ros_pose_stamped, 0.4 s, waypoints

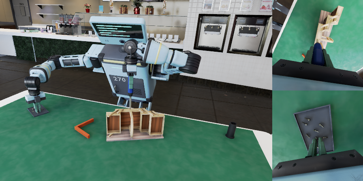R 445 -517 775, 0 0 -100, -89 45 0, 8. L 416 141 1044, 0 0 -100, 91 42 0, 28. Base. Camera 1278 437 1386, -89 -27 -38, -31 95 3
right_pose: {position: {x: 0.4447, y: -0.5169, z: 0.7750}, orientation: {x: 0.525, y: -0.851, z: -0.001, w: 0.001}}
right_gripper: {position: 0.0076}
left_pose: {position: {x: 0.4163, y: 0.1407, z: 1.0444}, orientation: {x: -0.539, y: -0.842, z: -0.002, w: 0.001}}
left_gripper: {position: 0.0283}
base: {forward: 0.0000, left: 0.0000, turn_left: 0.000}

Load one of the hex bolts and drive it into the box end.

right_pose: {position: {x: 0.4440, y: -0.5164, z: 0.7732}, orientation: {x: 0.526, y: -0.850, z: -0.001, w: 0.001}}
right_gripper: {position: 0.0089}
left_pose: {position: {x: 0.4163, y: 0.1407, z: 1.0404}, orientation: {x: -0.539, y: -0.842, z: -0.001, w: 0.001}}
left_gripper: {position: 0.0003}
base: {forward: 0.0000, left: 0.0001, turn_left: 0.000}
